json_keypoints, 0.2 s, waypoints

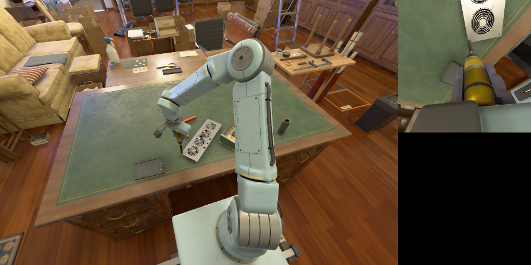R 514 117 931, -1 -1 -100, -73 -68 1, 32. Base. Camera 14 161 1525, 62 -20 -76, -30 -95 0
{"arm": {"points": [515.4, 118.1, 1050.8, 533.4, 134.7, 930.4, 495.0, 99.0, 931.2]}, "base": [0.0, 0.0, 0.000]}

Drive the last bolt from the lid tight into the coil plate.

{"arm": {"points": [513.6, 120.0, 1049.8, 521.1, 126.0, 929.7, 506.5, 112.3, 929.8]}, "base": [0.0, 0.7, 0.000]}
